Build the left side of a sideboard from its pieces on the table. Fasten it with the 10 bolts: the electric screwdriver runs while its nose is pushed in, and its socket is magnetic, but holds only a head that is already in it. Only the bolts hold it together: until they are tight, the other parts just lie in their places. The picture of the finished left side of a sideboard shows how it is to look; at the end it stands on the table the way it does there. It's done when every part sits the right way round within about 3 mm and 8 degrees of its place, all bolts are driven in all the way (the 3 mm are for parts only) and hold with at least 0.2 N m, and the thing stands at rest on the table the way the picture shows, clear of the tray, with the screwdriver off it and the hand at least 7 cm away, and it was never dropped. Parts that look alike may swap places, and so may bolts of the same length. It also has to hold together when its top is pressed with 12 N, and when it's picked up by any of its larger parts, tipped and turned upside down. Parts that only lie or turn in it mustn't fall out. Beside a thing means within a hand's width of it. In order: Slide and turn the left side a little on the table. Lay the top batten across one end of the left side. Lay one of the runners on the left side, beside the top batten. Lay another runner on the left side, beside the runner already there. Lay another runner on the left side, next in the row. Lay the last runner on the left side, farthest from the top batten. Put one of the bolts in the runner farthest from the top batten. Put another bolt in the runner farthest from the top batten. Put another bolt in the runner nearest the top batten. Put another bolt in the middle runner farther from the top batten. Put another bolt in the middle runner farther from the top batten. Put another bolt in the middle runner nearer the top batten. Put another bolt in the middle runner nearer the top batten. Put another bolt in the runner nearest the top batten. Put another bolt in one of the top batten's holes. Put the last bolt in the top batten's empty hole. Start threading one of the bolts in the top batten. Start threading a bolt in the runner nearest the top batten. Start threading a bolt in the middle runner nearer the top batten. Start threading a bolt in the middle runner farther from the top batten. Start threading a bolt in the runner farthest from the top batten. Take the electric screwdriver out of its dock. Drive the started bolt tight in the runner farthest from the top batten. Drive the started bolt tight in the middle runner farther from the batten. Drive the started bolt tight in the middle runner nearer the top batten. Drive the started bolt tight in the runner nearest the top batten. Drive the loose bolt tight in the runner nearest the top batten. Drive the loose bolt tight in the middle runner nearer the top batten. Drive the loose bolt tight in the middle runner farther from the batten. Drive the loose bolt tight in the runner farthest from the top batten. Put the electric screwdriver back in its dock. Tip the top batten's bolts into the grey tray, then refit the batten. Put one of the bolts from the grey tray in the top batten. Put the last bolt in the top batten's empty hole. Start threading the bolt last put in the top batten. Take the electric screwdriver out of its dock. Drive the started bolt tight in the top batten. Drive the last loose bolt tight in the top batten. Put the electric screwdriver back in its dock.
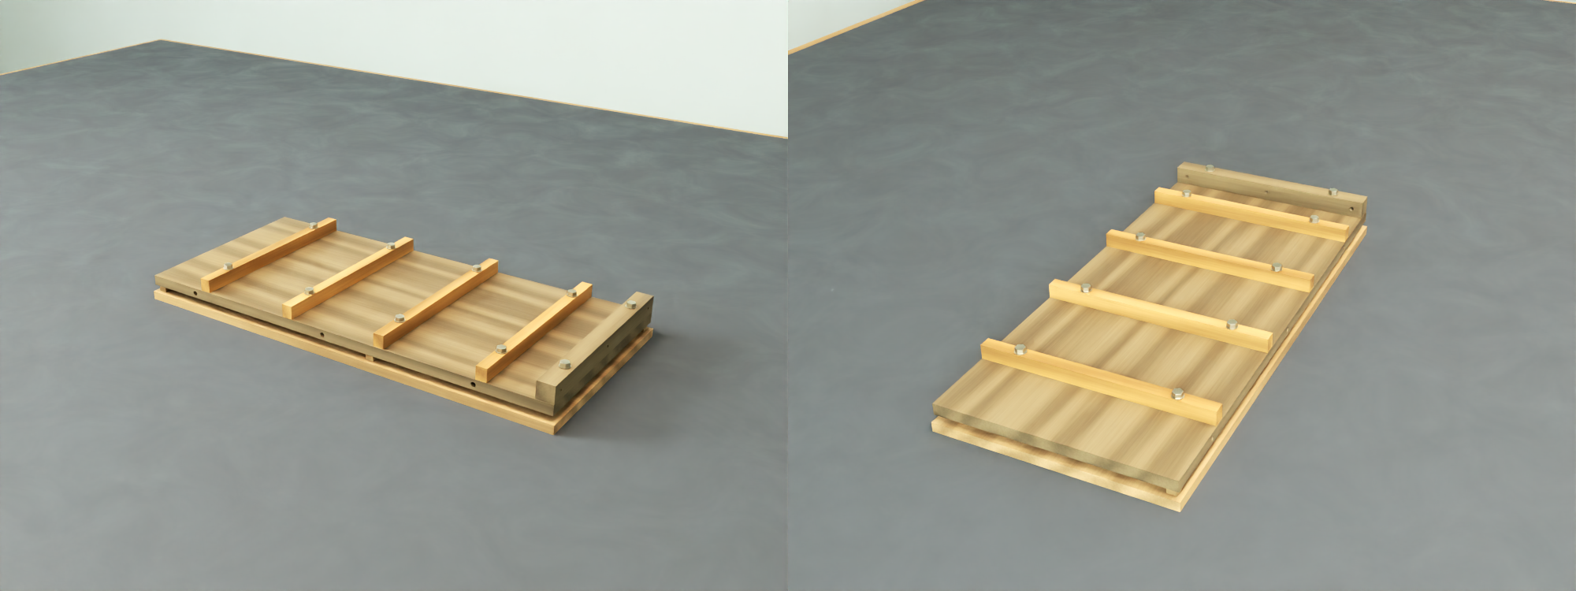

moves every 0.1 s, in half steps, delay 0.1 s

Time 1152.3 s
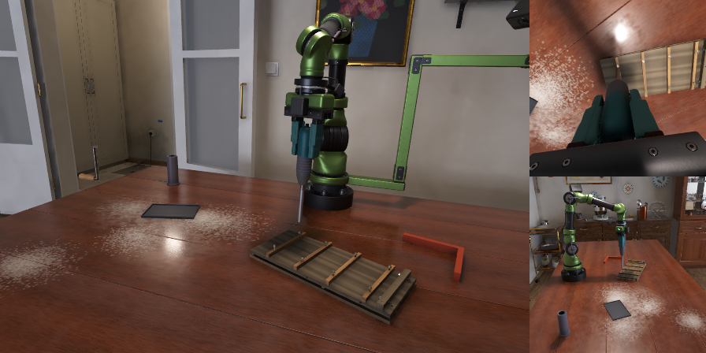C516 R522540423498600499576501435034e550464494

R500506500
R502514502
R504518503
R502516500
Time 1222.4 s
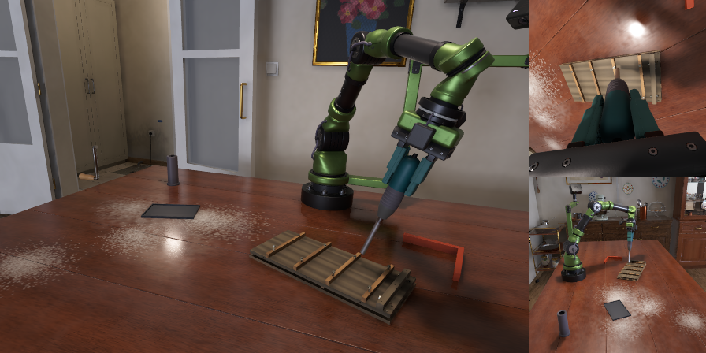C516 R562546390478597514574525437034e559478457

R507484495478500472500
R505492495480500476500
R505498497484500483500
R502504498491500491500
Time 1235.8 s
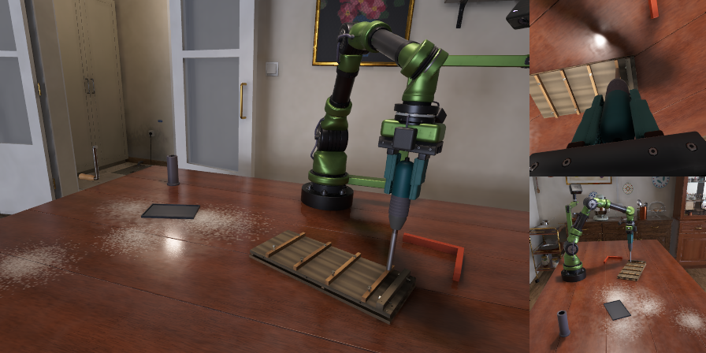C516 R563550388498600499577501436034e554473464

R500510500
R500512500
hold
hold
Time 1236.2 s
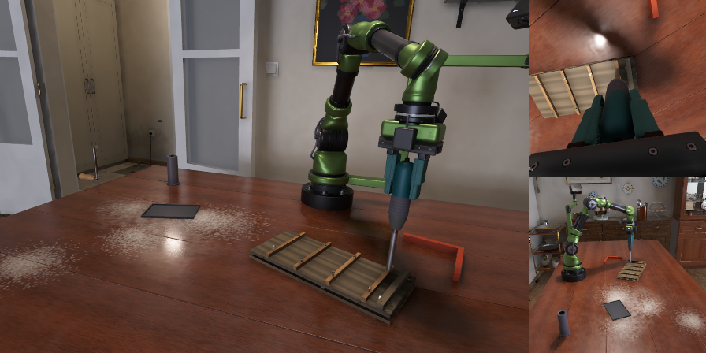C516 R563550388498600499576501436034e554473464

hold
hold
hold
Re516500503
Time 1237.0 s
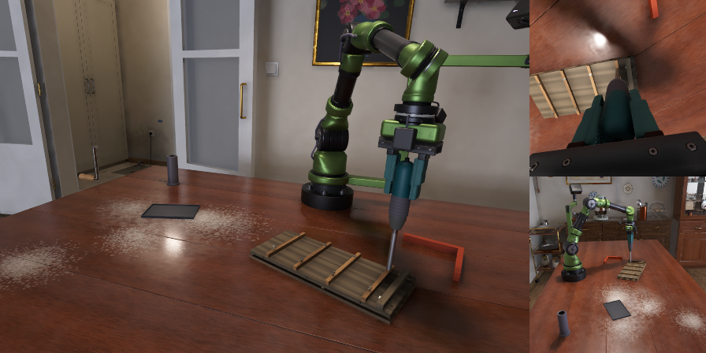C516 R563550388498600499576501436034e556473464

hold
hold
hold
hold
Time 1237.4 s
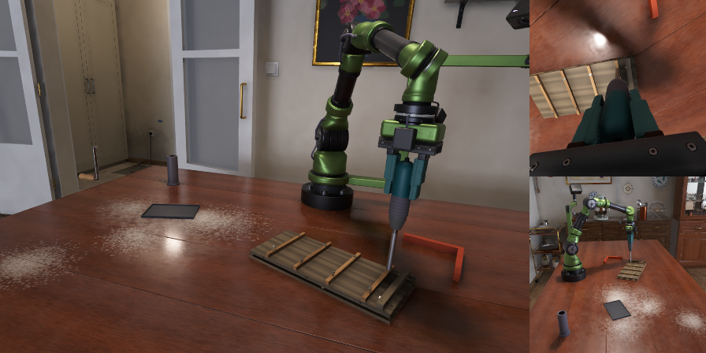C516 R563550388498600499576501436034e556473464

hold
hold
hold
hold
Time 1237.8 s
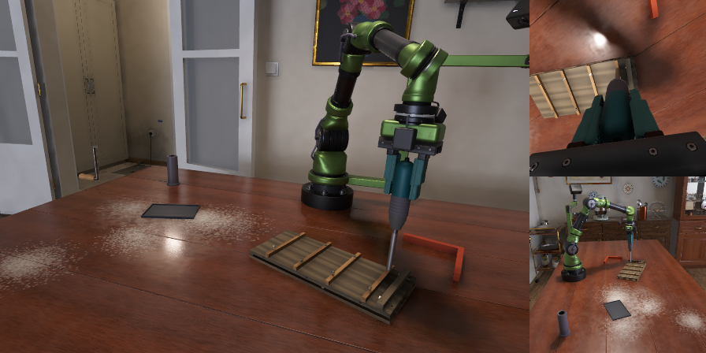C516 R563550388498600499576501436034e556473464

hold
hold
hold
hold
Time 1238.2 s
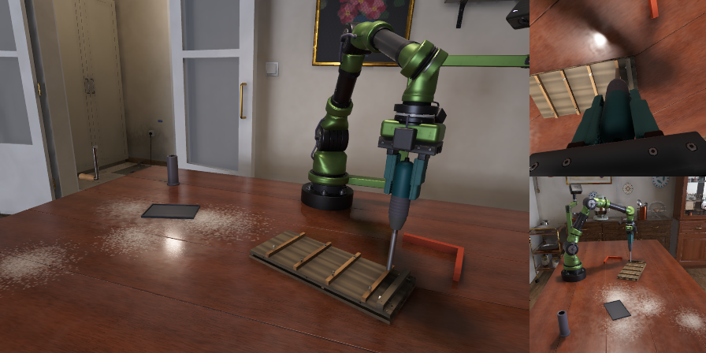C516 R563550388498600499576501436034e556473464

hold
hold
hold
hold
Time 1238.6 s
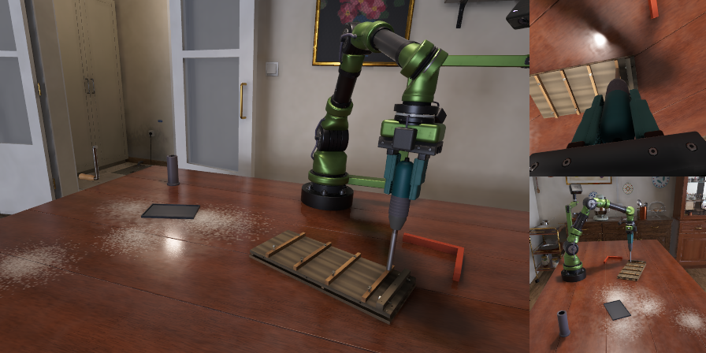C516 R563550388498600499576501436034e556473464

hold
hold
hold
hold
hold
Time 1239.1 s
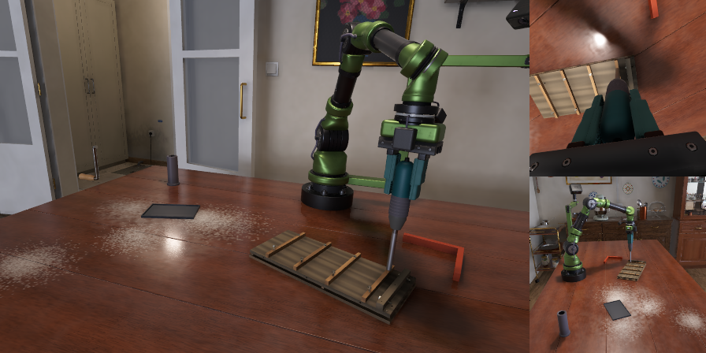C516 R563550388498600499576501436034e556473464

hold
hold
hold
hold
hold
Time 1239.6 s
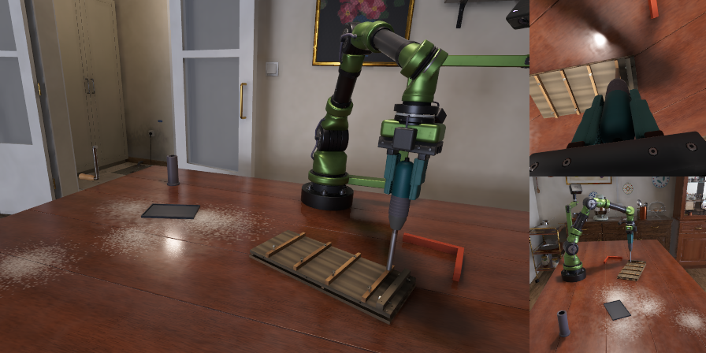C516 R563550388498600499576501436034e556473464

hold
hold
hold
hold
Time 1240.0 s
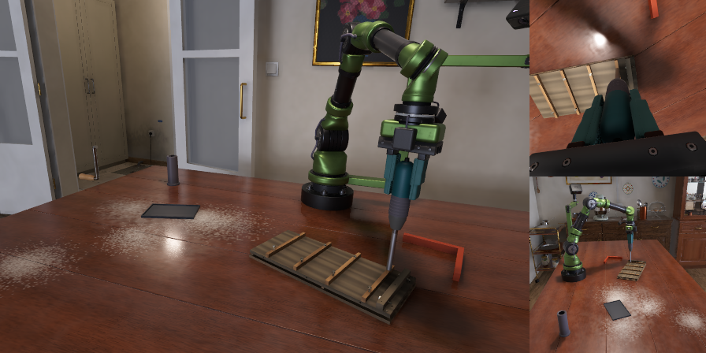C516 R563550388498600499576501436034e556473464

hold
hold
hold
hold
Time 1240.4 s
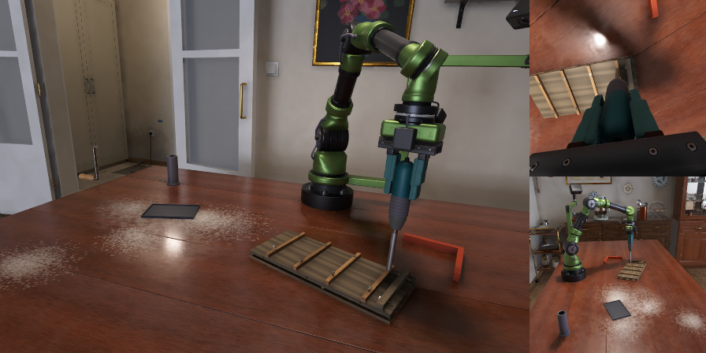C516 R563550388498600499576501436034e556473464

hold
hold
hold
hold
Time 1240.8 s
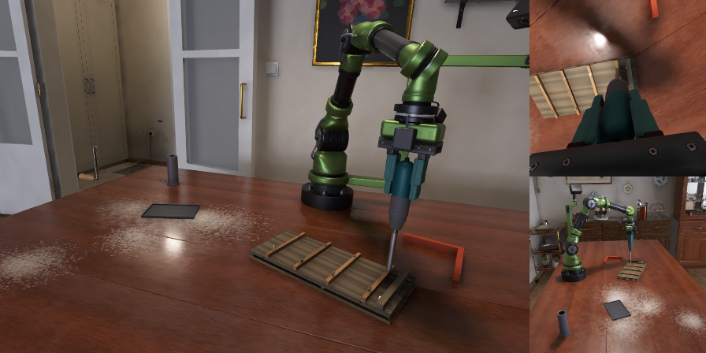C516 R563550388498600499576501436034e556473464

hold
hold
hold
hold
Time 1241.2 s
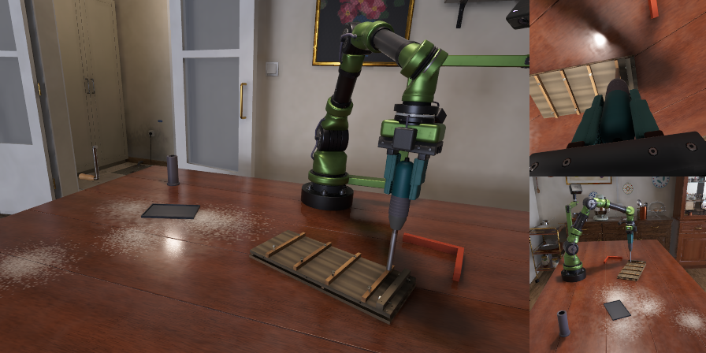C516 R563550388498600499576501436034e556473464

hold
hold
hold
hold
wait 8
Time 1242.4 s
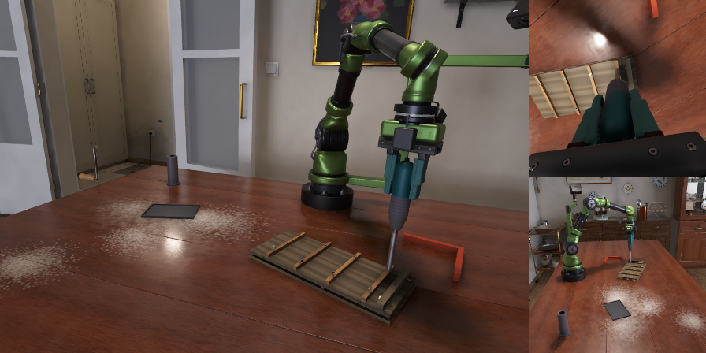C516 R563550388498600499576501436034e556473464

hold
hold
hold
hold
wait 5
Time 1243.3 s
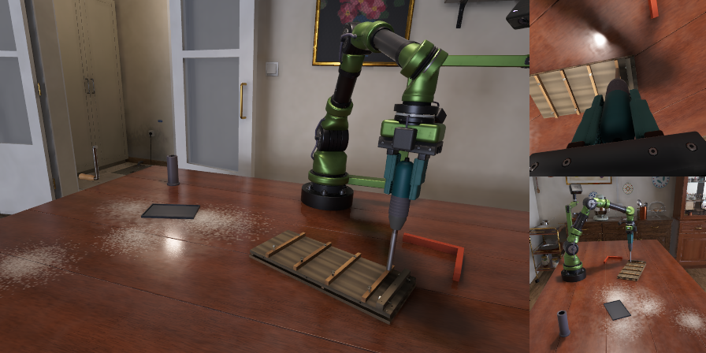C516 R563550388498600499576501436034e556473464

hold
hold
hold
hold
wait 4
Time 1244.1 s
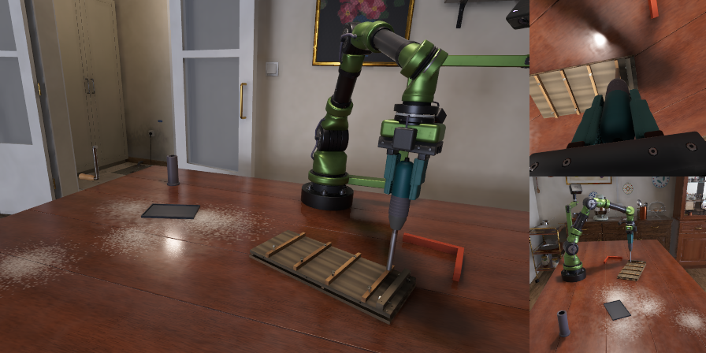C516 R563550388498600499576501436034e556473464

hold
hold
hold
hold
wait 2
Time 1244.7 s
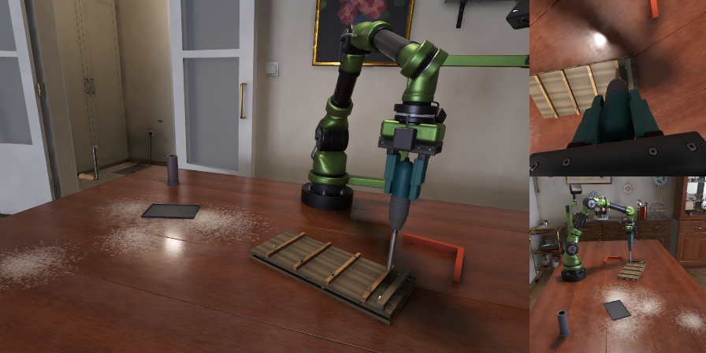C516 R563550388498600499576501436034e556473464

hold
hold
hold
hold
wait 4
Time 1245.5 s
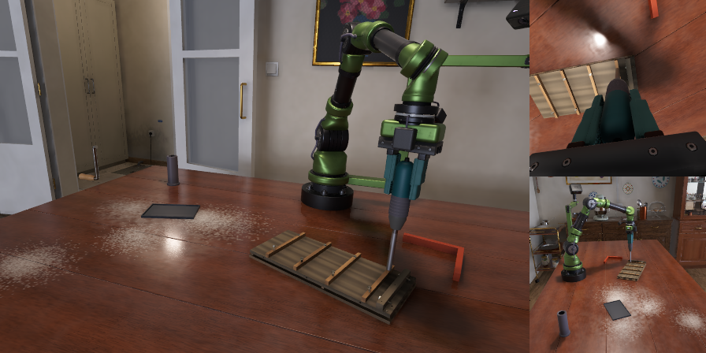C516 R563550388498600499576501436034e556473464

hold
hold
hold
hold
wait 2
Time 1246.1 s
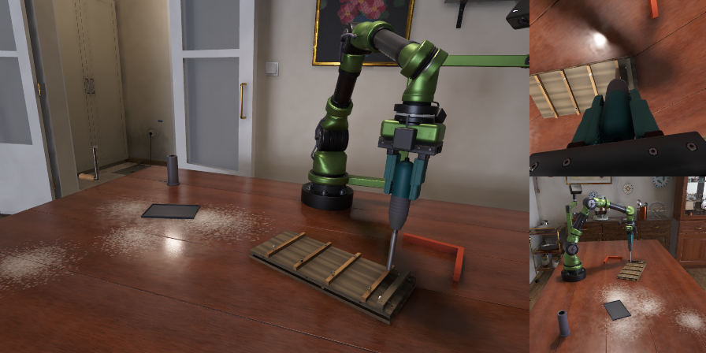C516 R563550388498600499576501436034e556473464

hold
hold
hold
hold
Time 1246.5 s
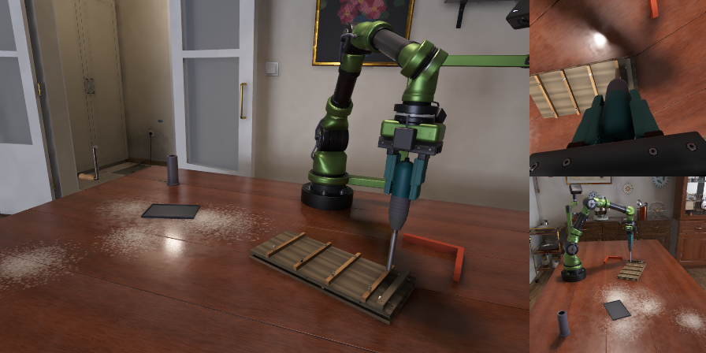C516 R563550388498600499576501436034e556473464

hold
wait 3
R498506502498500500500
R495496503496500497500
R491492509495500495500
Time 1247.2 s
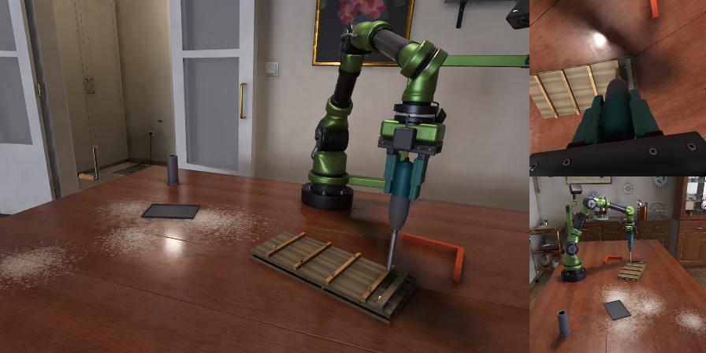C516 R563549389499600498577500436034e556473465

R486496514489500490500
R479500519488500486500
R476500520486500484500
R474502522484500483500
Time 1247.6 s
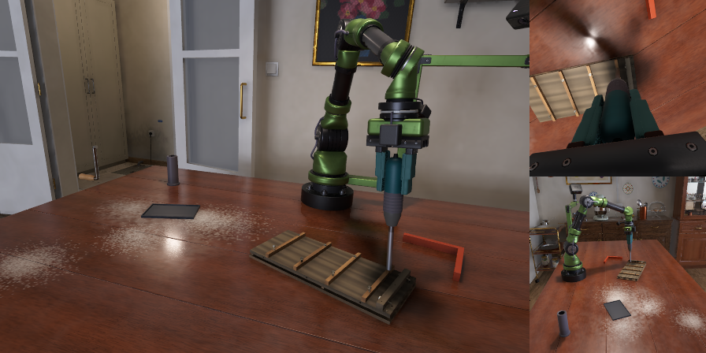C516 R559549392508599490576487436034e552469474

R474504522484500483500
R474506520486500484500
R479504517490500486500
R484504514493500493500
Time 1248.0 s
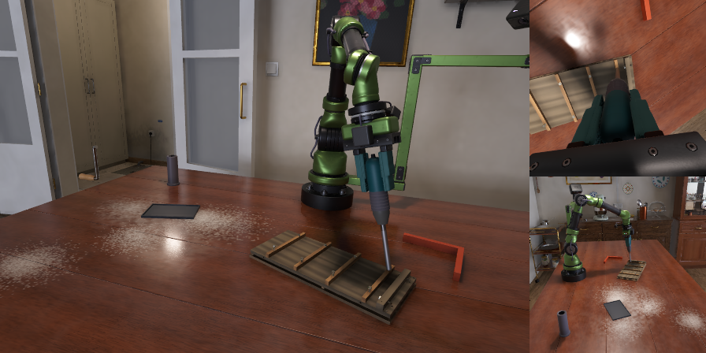C516 R554550396522595478573469439034e549466481

R491502509496500497500
R493496503
R498490502
R500484498
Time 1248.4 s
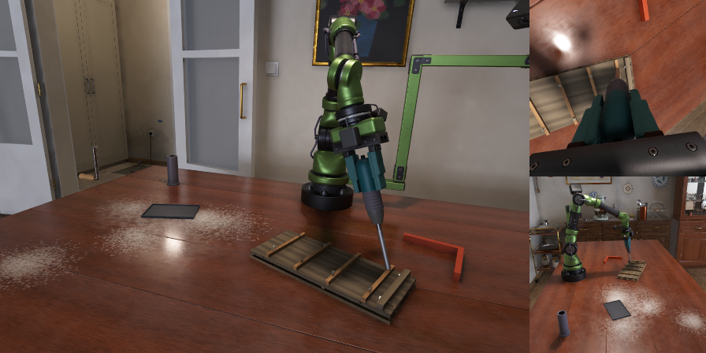C516 R552550398524594475572466440034e549466483

R499484496
R496482487504500503500
R495478471509500508500
R492480452512500514500
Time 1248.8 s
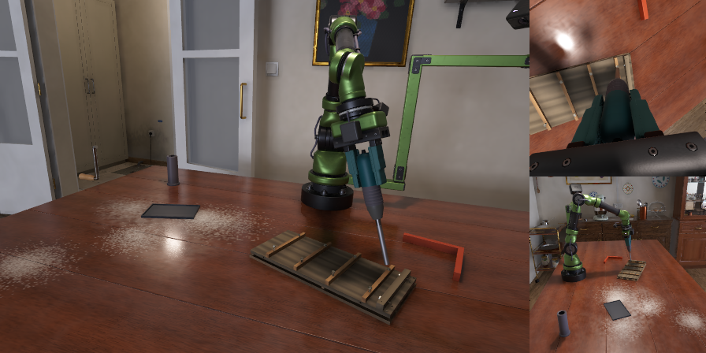C516 R551548397523594477573467440034e549466482

R490484436515500519500
R489488427517500521500
R490490425517500521500
R493492432513500518500
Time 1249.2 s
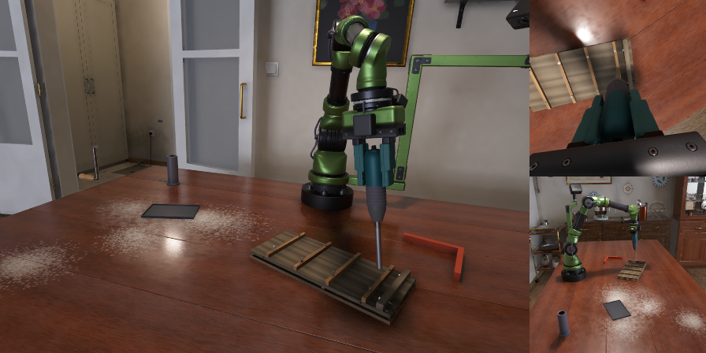C516 R549544384510599489576485437034e549472466

R495500444510500514500
R496504463507500509500
R497504481503500505500
R499502494500500502500
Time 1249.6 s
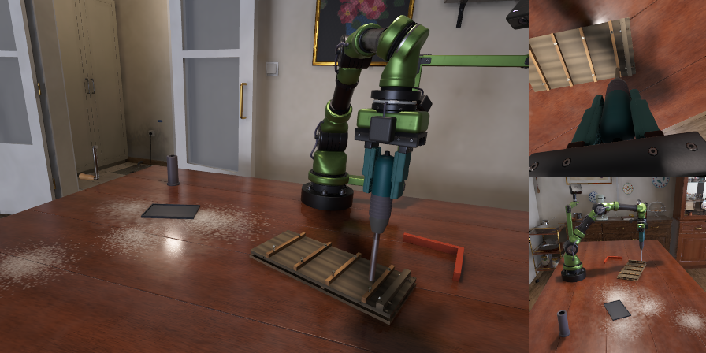C516 R548544372499600498576500436034e551483450

hold
hold
hold
hold
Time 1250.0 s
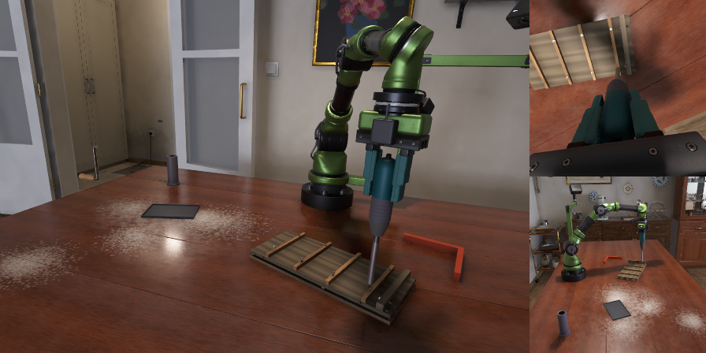C516 R548545371498600498576500436034e552484450

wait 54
R500500498
hold
R500502498
R500504500
R500506500
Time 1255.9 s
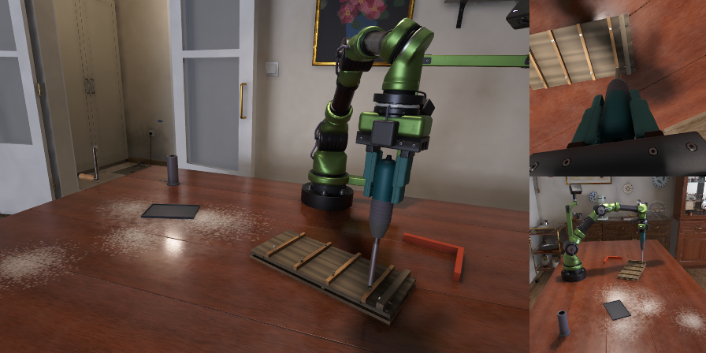C516 R548546371498600498576500436034e552484449

R500504500
R500504500
R502504500
R500506500
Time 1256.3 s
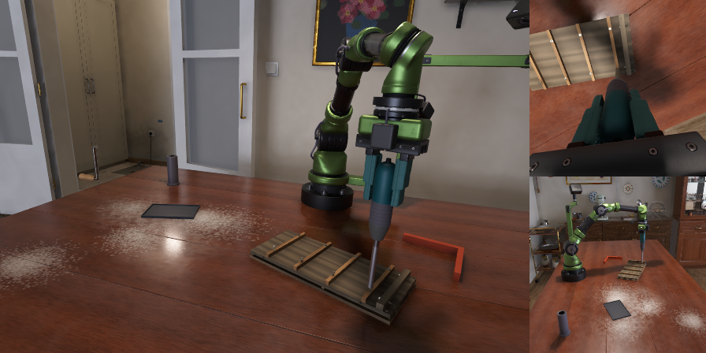C516 R548547371498600498576500435034e552484449

R500508500
R500510500
hold
R500510500
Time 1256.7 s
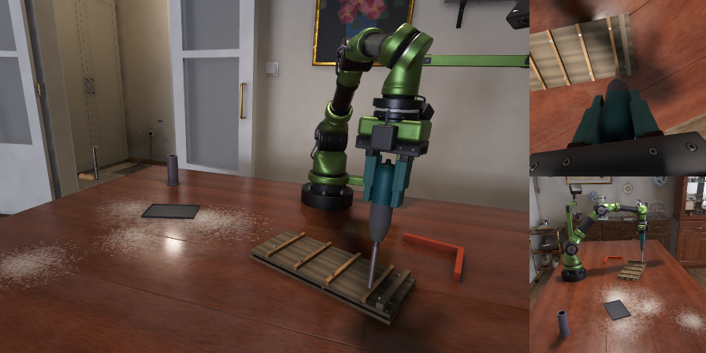C516 R548547371498600498576500436034e552484449

R500510500
hold
hold
hold
